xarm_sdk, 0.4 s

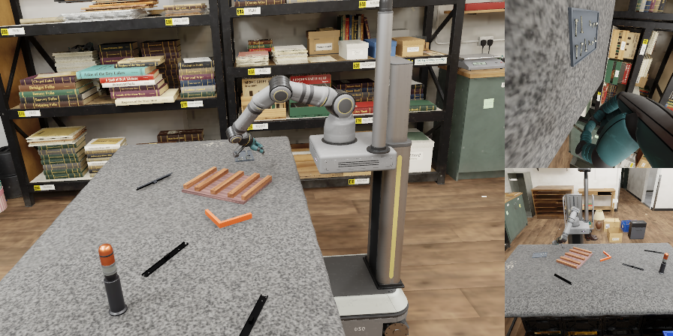R 375 -187 72, -77 -1 -64, 1 -100 0, 0, tips 15 34 90, 16 44 92, 5 36 58. Base. Camera 435 1737 743, 0 -93 -36, -100 2 -6
arm.set_servo_cartesian([374.5, -186.7, 72.0, -179.8, 50.3, 0.7])
arm.set_gripper_position(0)
arm.move_thumb(14.8, 33.7, 90.5)
arm.move_index(15.8, 44.4, 91.5)
arm.move_middle(5.2, 36.2, 58.4)
base.move(0.0, 0.0, 0.0)

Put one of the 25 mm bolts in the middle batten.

arm.set_servo_cartesian([374.6, -185.2, 72.3, -179.9, 50.3, 0.6])
arm.move_thumb(14.6, 35.6, 89.6)
arm.move_index(15.6, 43.6, 91.1)
arm.move_middle(5.1, 36.2, 58.4)
base.move(24.6, 105.8, -0.2)
